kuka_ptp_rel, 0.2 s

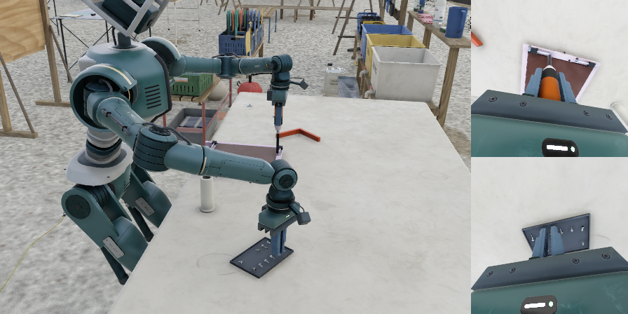R joints 84 48 -101 72 -89 73 -124, 539 -349 39, 0 0 -100, -53 -85 0, 8. L joints 71 51 -63 98 -101 103 43, 479 277 160, 0 0 -100, 0 -100 0, 30. Torso joints 348. Base. Camera 602 -1349 738, -16 90 -41, 98 17 1

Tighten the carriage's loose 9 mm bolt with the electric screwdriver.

R: GRIP(9.2)
L: PTP_REL {A1 0.06, A2 -0.26, A3 -0.05, A4 -0.15, A5 -0.06, A6 0.02, A7 0.10}
L: GRIP(0.0)
